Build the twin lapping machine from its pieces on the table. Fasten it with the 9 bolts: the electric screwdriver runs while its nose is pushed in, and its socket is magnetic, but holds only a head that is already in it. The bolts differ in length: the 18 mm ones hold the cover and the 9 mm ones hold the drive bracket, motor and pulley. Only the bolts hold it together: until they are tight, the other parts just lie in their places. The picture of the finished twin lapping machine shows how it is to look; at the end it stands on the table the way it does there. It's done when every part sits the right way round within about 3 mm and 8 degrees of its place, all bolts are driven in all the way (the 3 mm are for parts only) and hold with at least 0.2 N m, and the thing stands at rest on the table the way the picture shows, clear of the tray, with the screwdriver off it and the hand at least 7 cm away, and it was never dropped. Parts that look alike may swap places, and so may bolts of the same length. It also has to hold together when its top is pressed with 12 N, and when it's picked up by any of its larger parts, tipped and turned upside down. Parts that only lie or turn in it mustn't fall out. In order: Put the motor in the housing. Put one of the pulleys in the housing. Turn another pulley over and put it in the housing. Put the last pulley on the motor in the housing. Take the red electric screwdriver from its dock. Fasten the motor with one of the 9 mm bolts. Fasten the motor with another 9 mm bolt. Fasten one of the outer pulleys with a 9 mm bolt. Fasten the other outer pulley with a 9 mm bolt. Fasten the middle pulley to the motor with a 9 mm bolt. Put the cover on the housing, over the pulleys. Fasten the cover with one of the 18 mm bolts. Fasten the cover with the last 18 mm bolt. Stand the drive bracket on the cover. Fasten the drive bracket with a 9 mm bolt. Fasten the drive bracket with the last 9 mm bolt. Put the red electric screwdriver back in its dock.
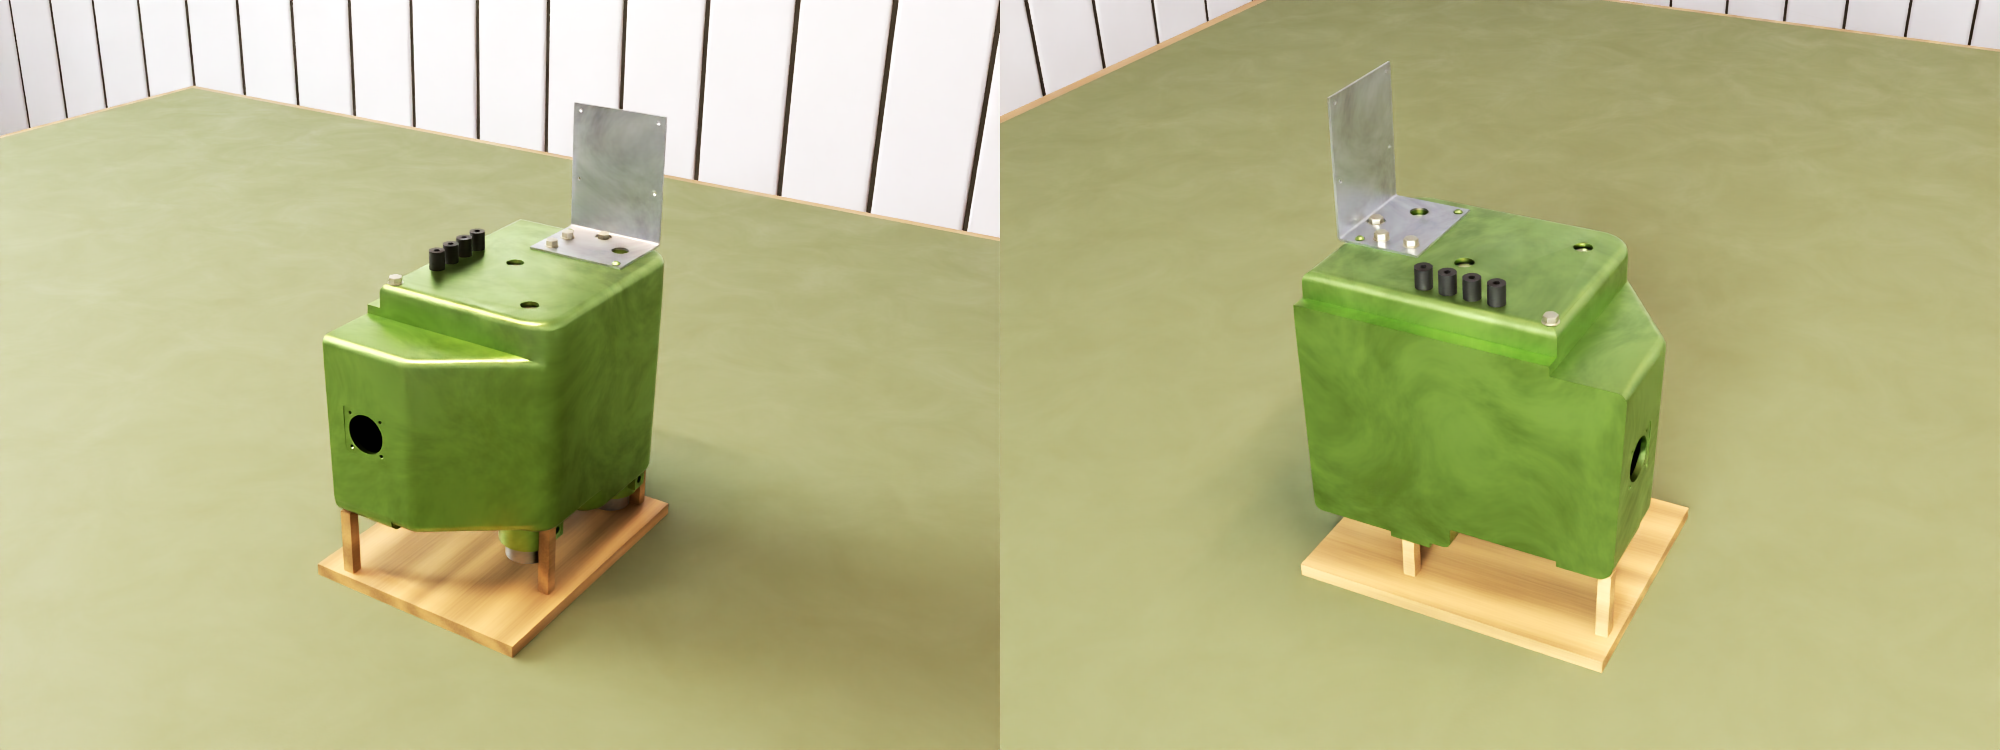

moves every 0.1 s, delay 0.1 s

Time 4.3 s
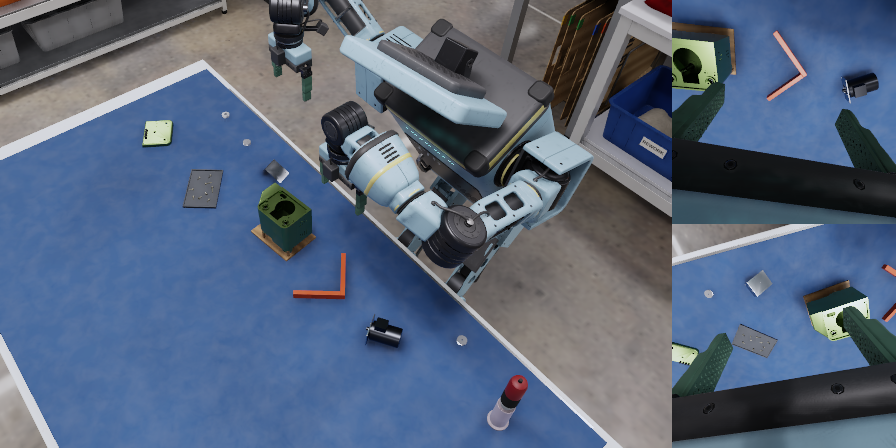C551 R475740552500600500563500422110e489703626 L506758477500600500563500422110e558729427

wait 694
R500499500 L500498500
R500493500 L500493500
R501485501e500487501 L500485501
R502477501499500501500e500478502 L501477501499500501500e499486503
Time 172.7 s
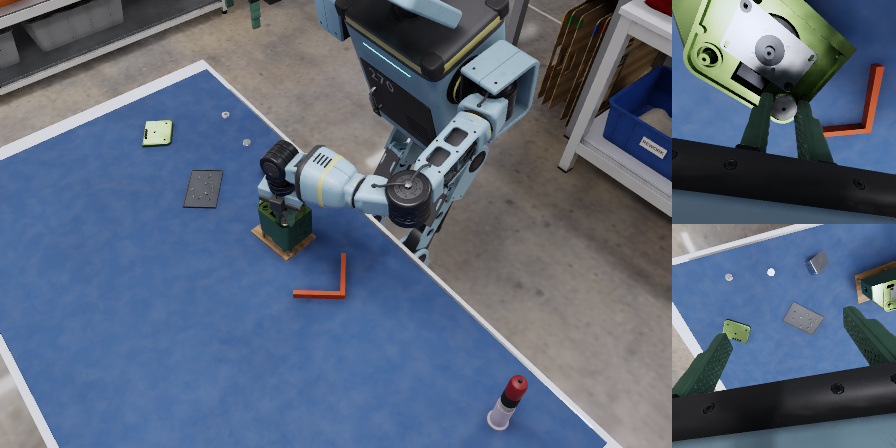C551 R443715590500600500563500422110e460675664 L471800493500600500593500463023e540740460

hold
hold
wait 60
R499504502 L500498499
R497510504500501500492 L500494500
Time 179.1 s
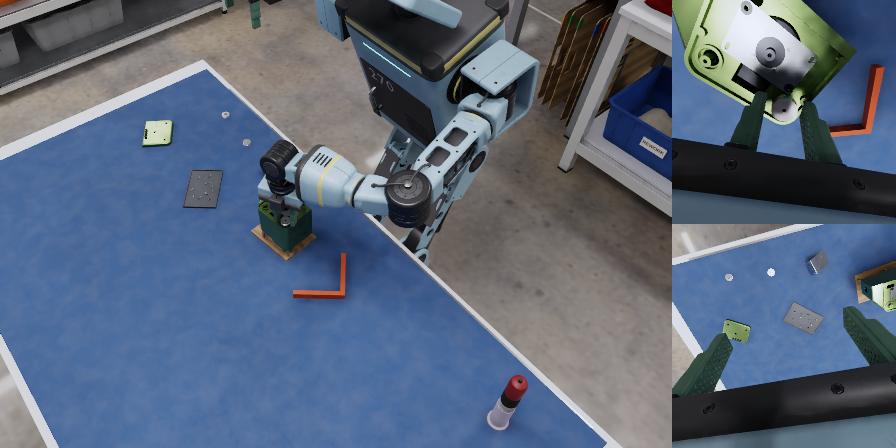C551 R443715590500600500563500422110e460675664 L471800493500600500593500463034e540740460

R495520508500503500500 L500487501501500502500
R493529511500505500485 L500483503503501503504
R490536514500506500500 L500482505505502506500
R488541516500506500493 L499483508507503510500
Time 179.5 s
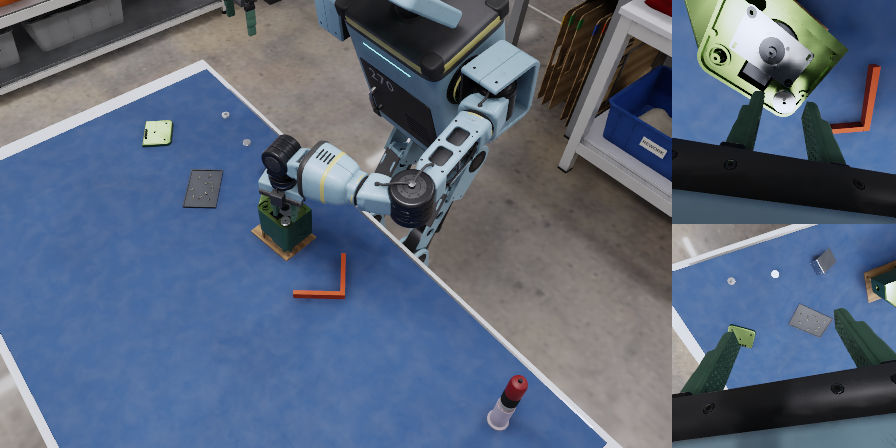C551 R441725594500600500559500419094e458680667 L471794494497600503593504463038e541738458

R487543516500506500500 L499484509509504512500
R487542516500506500492 L500485511510504513500
R487543516500506500500 L501485511511504514500
R487544516500506501492 L501485511511505514500
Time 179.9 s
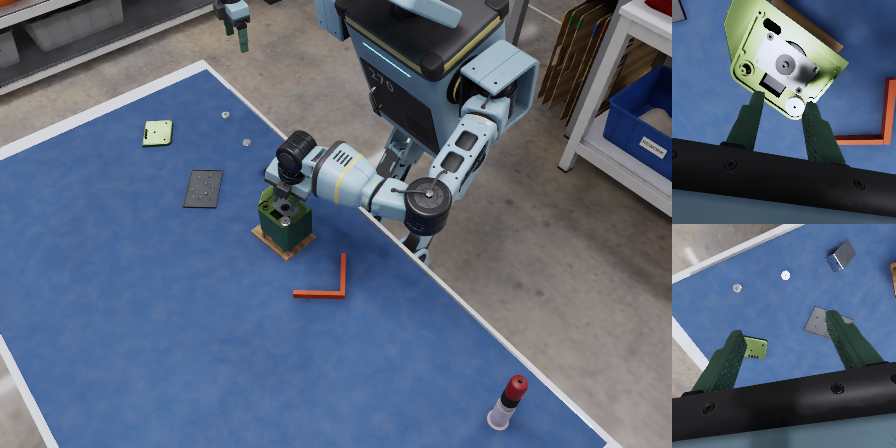C551 R435744601500600500551500414079e455694674 L470787498479596516588526459038e549739453

R487545516500506501500 L501484512511505514500
R487545515500506500493 L501485512511504513505
R487544515500506500500 L501485511510504513500
R487543516500507500493 L502484511510504514500
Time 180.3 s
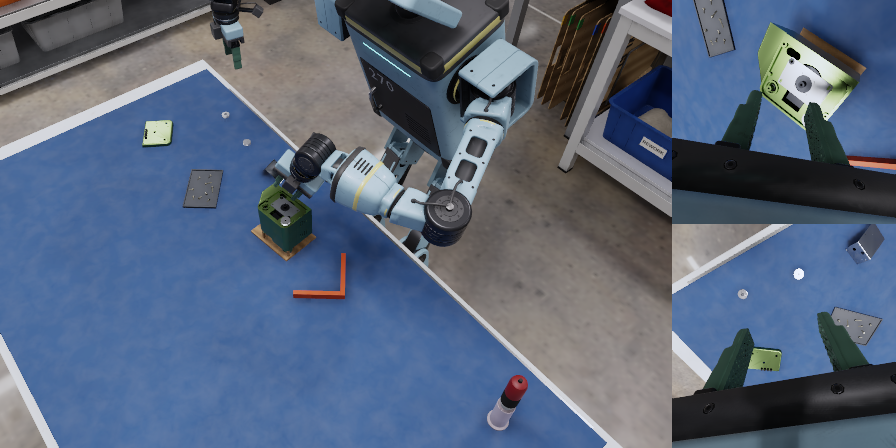C551 R429763607500600499543500410064e454712680 L471780503462586533577549460043e559742449

R488543517500507501500e507561506 L502484511511505514500
R488544518501506501494e512556505 L502484512511505514500e520512496
R487544519501506500500 L502484512511504514500
R487542517500506501495 L502481511510504514500
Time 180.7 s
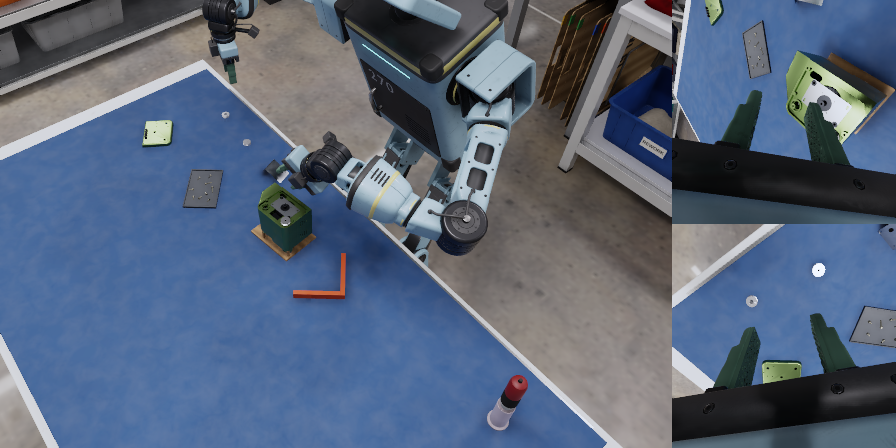C551 R424782615500600500535500406051e457737683 L472773508448570548562570464043e567748447

R488546518501506500500 L504486511511505513500
R487544517500506500500 L503483511511505514504
R487544516500507500500 L503483511510505514500
R488544516500507501500 L503483511510504514500
